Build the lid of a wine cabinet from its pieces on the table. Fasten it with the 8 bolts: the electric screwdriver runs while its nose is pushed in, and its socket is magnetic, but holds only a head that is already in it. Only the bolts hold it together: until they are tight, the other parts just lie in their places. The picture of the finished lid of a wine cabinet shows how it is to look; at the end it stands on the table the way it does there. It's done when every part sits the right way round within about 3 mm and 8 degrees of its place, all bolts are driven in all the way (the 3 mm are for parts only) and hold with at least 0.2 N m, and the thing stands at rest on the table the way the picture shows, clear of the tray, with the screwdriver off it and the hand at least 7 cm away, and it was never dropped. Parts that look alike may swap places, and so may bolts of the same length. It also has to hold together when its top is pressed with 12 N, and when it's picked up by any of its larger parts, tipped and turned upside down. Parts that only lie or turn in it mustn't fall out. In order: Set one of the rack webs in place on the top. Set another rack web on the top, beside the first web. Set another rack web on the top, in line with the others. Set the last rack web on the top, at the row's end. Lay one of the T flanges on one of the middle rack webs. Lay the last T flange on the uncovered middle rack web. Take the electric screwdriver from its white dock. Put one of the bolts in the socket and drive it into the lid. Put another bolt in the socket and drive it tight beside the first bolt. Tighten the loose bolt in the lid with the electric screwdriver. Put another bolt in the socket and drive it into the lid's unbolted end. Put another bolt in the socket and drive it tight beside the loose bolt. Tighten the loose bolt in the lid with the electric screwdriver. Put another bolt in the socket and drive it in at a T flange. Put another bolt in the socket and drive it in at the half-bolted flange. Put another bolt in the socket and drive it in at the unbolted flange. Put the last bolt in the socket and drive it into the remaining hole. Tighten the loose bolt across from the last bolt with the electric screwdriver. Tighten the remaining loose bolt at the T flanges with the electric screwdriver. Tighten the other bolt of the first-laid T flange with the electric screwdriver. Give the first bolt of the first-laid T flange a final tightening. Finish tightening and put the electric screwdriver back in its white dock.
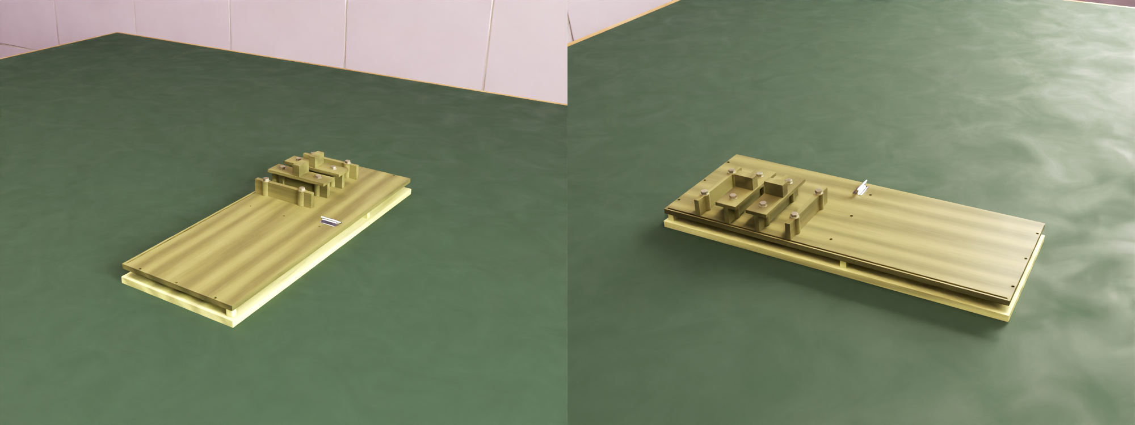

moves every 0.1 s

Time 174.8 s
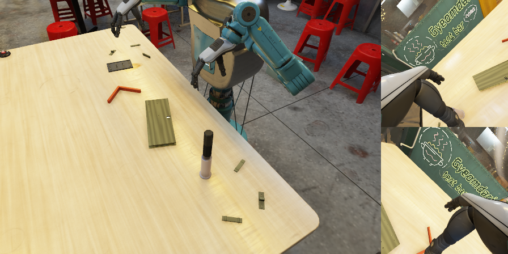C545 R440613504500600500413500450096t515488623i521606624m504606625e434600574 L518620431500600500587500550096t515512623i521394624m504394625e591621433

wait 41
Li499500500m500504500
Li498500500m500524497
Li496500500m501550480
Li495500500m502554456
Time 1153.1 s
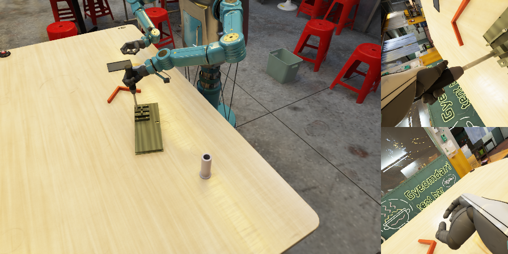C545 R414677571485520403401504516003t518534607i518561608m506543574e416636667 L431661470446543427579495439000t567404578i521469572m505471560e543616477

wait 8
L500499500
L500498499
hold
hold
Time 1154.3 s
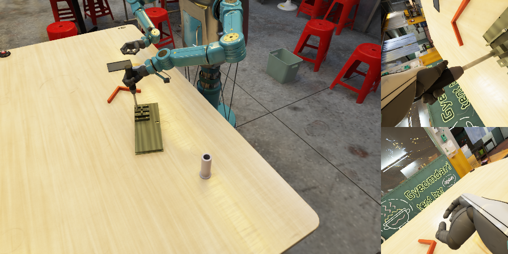C545 R414677571485520403401504516003t518534607i518561608m506543574e416636667 L431661469446543427579495439000t567404578i521469572m505471560e543616477

L500499500
hold
L500500500
hold
L500501500
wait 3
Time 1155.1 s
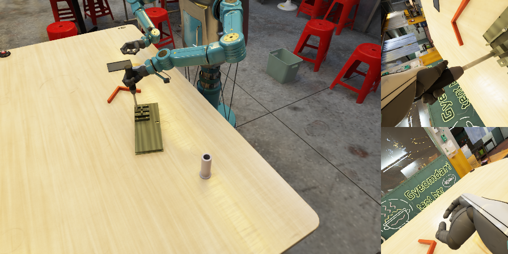C545 R414677571485520403401504517003t518534607i518561608m506543574e416635667 L431661469446543427579495439000t567404578i521469572m505471560e543616477

hold
hold
hold
hold
hold
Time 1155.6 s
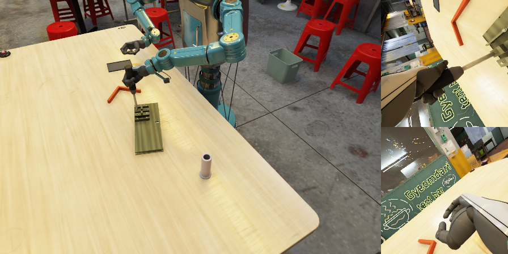C545 R414677571485520403401504516003t518534607i518561608m506543574e416636667 L431661469446543427579495439000t567404578i521469572m505471560e543616477

hold
hold
hold
L500500500
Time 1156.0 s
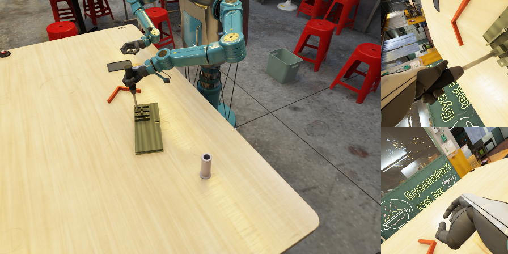C545 R414677571485520403401504516003t518534607i518561608m506543574e416636667 L431661469446543427579495439000t567404578i521469572m505471560e543616477

L500498500
L500497500
hold
L499498500
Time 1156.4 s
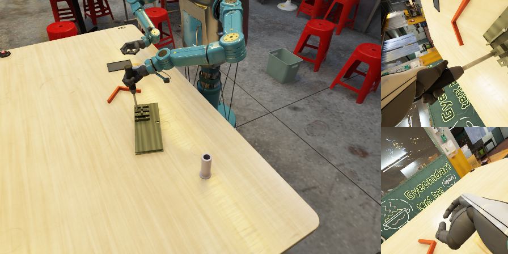C545 R414677571485520403401504516003t518534607i518561608m506543574e416636667 L431661469446543427579495439000t567404578i521469572m505471560e543616477

L499500501
hold
L500501500
hold
